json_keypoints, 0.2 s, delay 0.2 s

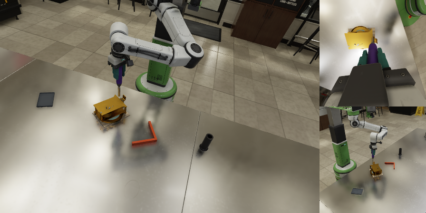R 666 -58 251, -10 -2 -99, -92 38 9, 30. Base. Camera 1430 282 846, -73 -10 -68, -29 94 17
{"arm": {"points": [677.8, -56.3, 370.0, 688.8, -67.7, 248.5, 643.2, -48.8, 252.7]}, "base": [0.0, 0.0, 0.000]}

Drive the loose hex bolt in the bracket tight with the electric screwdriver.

{"arm": {"points": [678.3, -55.4, 369.4, 675.7, -61.3, 249.2, 656.9, -53.5, 250.9]}, "base": [-0.1, 0.0, 0.000]}
